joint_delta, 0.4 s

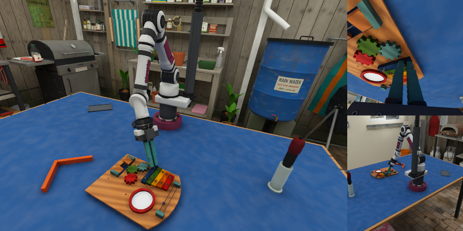R joints 0 35 127 79 25 -143, 374 91 44, 25 37 -89, -81 58 1, 6. Camera 786 292 485, -85 -28 -46, -34 94 7

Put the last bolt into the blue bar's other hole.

R498503498504500498494
